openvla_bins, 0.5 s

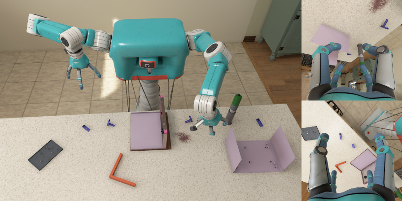R -317 -115 1104, 1 65 76, 100 -3 1, 126, tips 0 -73 123, 72 0 123, 0 72 123, -72 0 123. L 280 101 1028, 38 41 83, -91 -1 42, 69, tips 0 42 123, 41 0 123, 0 -41 123, -41 0 123. Base. Camera 1088, -1 -65 -76

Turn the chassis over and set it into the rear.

128 128 128 128 128 128 255 128 128 128 128 128 128 128 128 128 128 128 128 167 147 126 66 103 44 141 128 128 128 128 128 128 128 128 128 128 128 128 128 128 128
